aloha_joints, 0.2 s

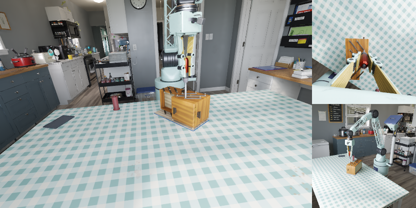R joints 5 15 115 1 49 144, 637 -45 288, 1 1 -100, 50 -86 -1, 27. Torso joints 11. Base. Camera 1327 -249 430, -92 7 -39, 10 99 -6
[0.082, 0.267, 2.003, 0.014, 0.861, 2.521, 0.15, 0.011, 0.000, 0.000, 0.000]

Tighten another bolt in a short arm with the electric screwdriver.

[0.081, 0.270, 2.007, 0.011, 0.854, 2.523, 0.00, 0.011, 0.000, 0.000, 0.000]
